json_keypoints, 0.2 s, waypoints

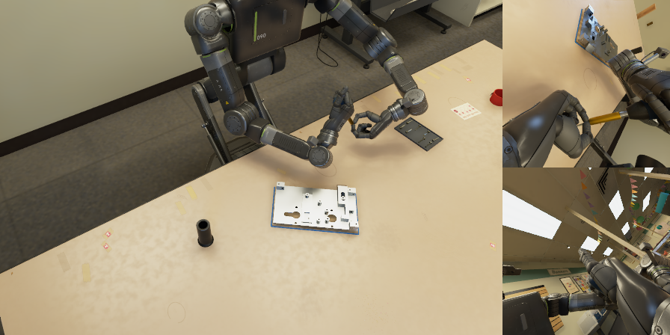R 373 41 248, -87 31 38, 49 69 54, 0, tips 67 94 79, 21 46 83, 5 41 80, -12 37 76, -29 47 77. L 416 116 86, -80 -58 -13, -50 53 68, 0, tips 17 -38 106, 19 -52 108, 6 -44 69, -10 -41 62, -21 -40 56. Base. Camera 1072 -720 1057, -54 35 -77, 54 84 0
{"right": {"points": [477.5, 3.9, 201.7, 368.4, 34.5, 242.4, 378.1, 48.3, 253.1], "thumb": [67.4, 94.2, 78.8], "index": [21.4, 46.3, 83.4], "middle": [4.7, 40.5, 79.7], "ring": [-11.5, 36.7, 75.8], "little": [-28.7, 46.7, 77.2]}, "left": {"points": [511.7, 186.1, 102.6, 410.6, 121.3, 93.3, 420.7, 110.6, 79.7], "thumb": [17.3, -38.0, 106.3], "index": [19.0, -52.1, 108.0], "middle": [6.4, -44.2, 68.6], "ring": [-10.2, -41.1, 61.6], "little": [-21.2, -40.4, 55.7]}, "base": [0.0, 0.0, 0.000]}

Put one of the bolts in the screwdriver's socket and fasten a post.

{"right": {"points": [477.9, 3.6, 202.6, 368.6, 34.3, 242.7, 378.3, 48.1, 253.5], "thumb": [64.3, 95.6, 80.0], "index": [21.4, 45.9, 78.9], "middle": [5.6, 41.4, 74.6], "ring": [-11.6, 37.2, 71.3], "little": [-28.8, 46.1, 75.4]}, "left": {"points": [511.3, 186.2, 102.7, 410.4, 121.2, 93.2, 420.5, 110.6, 79.6], "thumb": [17.6, -39.2, 106.2], "index": [19.2, -49.2, 106.2], "middle": [6.3, -44.2, 68.7], "ring": [-10.3, -41.1, 61.5], "little": [-20.7, -40.4, 55.8]}}
